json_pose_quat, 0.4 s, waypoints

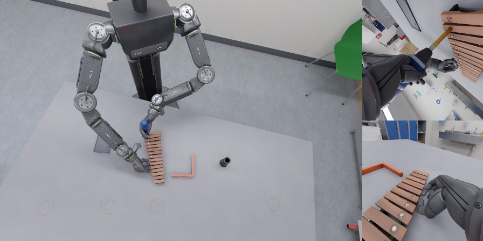R 622 -205 21, 8 58 -81, 99 -13 -1, 3, tips 14 28 91, 15 51 92, 5 37 63, -8 34 55, -18 33 50. L 495 -156 152, 98 -17 -12, 19 95 23, 0, tips 18 -51 100, 17 -60 104, 3 -36 104, -10 -45 101, -24 -47 91. Base. Camera 851 -162 1137, -35 19 -92, 38 92 5
{"right": {"position": [0.622, -0.205, 0.021], "rotation": [0.205, -0.717, -0.625, -0.231], "gripper": 0.003, "thumb": [0.014, 0.028, 0.091], "index": [0.015, 0.051, 0.092], "middle": [0.005, 0.037, 0.063], "ring": [-0.008, 0.034, 0.055], "little": [-0.018, 0.033, 0.050]}, "left": {"position": [0.495, -0.156, 0.152], "rotation": [0.664, 0.151, 0.732, 0.022], "gripper": 0.000, "thumb": [0.018, -0.051, 0.100], "index": [0.017, -0.060, 0.104], "middle": [0.003, -0.036, 0.104], "ring": [-0.010, -0.045, 0.101], "little": [-0.024, -0.047, 0.091]}, "base": [0.000, 0.000, 0.000]}

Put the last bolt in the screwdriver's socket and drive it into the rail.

{"right": {"rotation": [0.205, -0.717, -0.625, -0.230], "gripper": 0.004, "thumb": [0.015, 0.027, 0.091]}, "left": {"position": [0.494, -0.156, 0.157], "rotation": [0.665, 0.151, 0.731, 0.022], "thumb": [0.018, -0.067, 0.091], "index": [0.017, -0.052, 0.102], "middle": [0.004, -0.032, 0.103], "ring": [-0.010, -0.043, 0.100]}}
